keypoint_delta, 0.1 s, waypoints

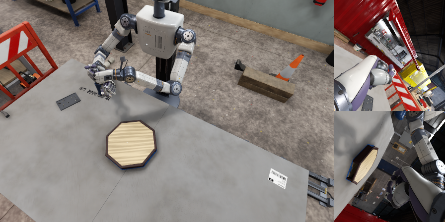R -332 852 641, -10 19 -98, 99 0 -10, 0, tips 18 38 106, 20 51 108, 7 45 63, -10 43 56, -22 42 51. L -393 654 678, -89 -5 45, 44 15 89, 0, tips 36 -65 102, 20 -35 72, 5 -33 72, -9 -29 69, -21 -28 67. Base. Camera 1048, 4 84 54, 100 -5 0

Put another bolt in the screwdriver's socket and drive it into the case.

R500497500500502500500502500t501504498i500496498m500500500r500500500l500500500 L501498500499502501499502501t497491495i501492481m499489483r499489482l498487478 B500500500
